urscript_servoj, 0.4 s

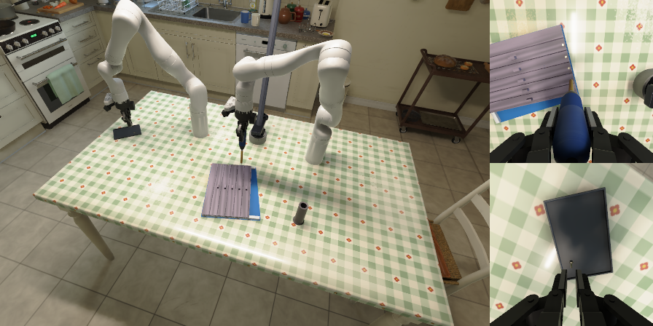R joints -44 33 38 117 -31 41 39, 193 -693 844, 0 1 -100, -88 -47 0, 11. L joints 15 37 -74 101 38 71 -9, 251 -21 979, 0 0 -100, -100 0 0, 33. Camera 1116 223 1705, -68 -18 -71, -29 96 4
servoj([-0.7603, 0.5843, 0.6554, 2.0335, -0.5444, 0.7077, 0.6829]) # right
rq_move(222) # right
servoj([0.2647, 0.6481, -1.2876, 1.7677, 0.6587, 1.2415, -0.1584]) # left
rq_move(157) # left

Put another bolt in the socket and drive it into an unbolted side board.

servoj([-0.7828, 0.6070, 0.6246, 2.0501, -0.5746, 0.6616, 0.7147]) # right
servoj([0.2650, 0.6476, -1.2881, 1.7650, 0.6572, 1.2449, -0.1573]) # left
rq_move(254) # left
